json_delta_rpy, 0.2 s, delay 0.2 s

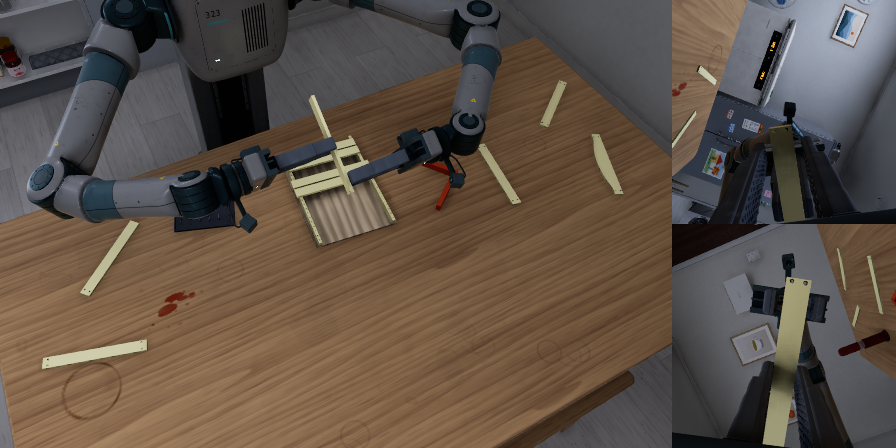R 631 -11 350, 0 100 0, -50 0 -87, 23. L 695 12 314, 0 -100 -1, 50 -1 87, 38. Base. Camera 1269 -336 1133, -50 27 -82, 46 89 2

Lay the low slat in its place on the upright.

{"right": {"grip": 0.16}, "left": {"position": {"x": -1.0, "y": 0.1, "z": -1.1}}}
